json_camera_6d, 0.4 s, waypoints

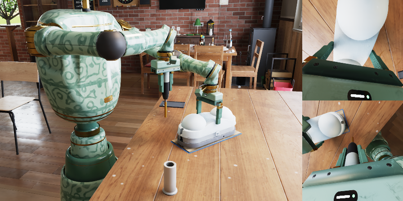R 60 -50 1067, 2 95 32, -87 17 -46, 30. L 252 73 1141, 2 95 32, -54 -26 80, 107. Base. Camera 542, -2 -95 -32
{"right": {"position": [0.060, -0.050, 1.067], "rotation": [0.492, 0.273, -0.827, -0.871, 0.175, -0.460], "gripper": 0.030}, "left": {"position": [0.252, 0.073, 1.141], "rotation": [-0.840, 0.188, -0.510, -0.543, -0.258, 0.799], "gripper": 0.107}, "base": [0.000, 0.000, 0.000]}

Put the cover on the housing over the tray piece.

{"right": {"position": [0.059, -0.051, 1.066], "rotation": [0.492, 0.273, -0.827, -0.871, 0.175, -0.460], "gripper": 0.000}, "left": {"position": [0.251, 0.075, 1.141], "rotation": [-0.840, 0.188, -0.509, -0.543, -0.257, 0.800], "gripper": 0.097}, "base": [0.000, 0.000, 0.000]}
